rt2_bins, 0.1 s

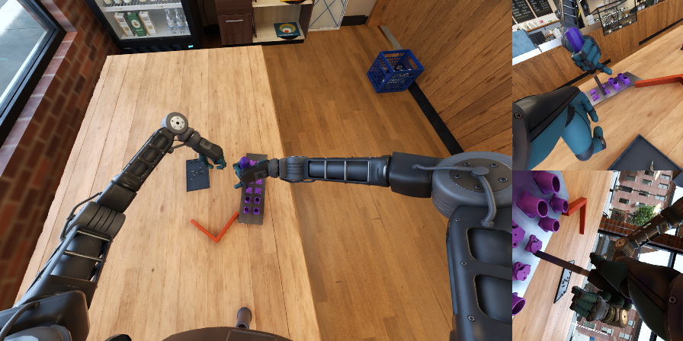R 492 115 128, 55 75 -35, -78 62 9, 0, tips 65 96 79, 21 31 74, 5 27 65, -11 32 67. L 500 208 56, -24 -7 -97, 3 100 -7, 3, tips 17 -34 107, 18 -60 108, 6 -44 75, -10 -40 66. Base. Head 7 66. Camera 219 7 702, 41 5 -91, 12 -99 0

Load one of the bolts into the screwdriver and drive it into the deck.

0 134 129 126 126 140 128 255 128 128 128 128 128 128 128 128 128 128 128 128 129 131 127 126 126 109 248 128 128 128 128 128 128 128 128 128 128 128 128 128 128 128 128 128
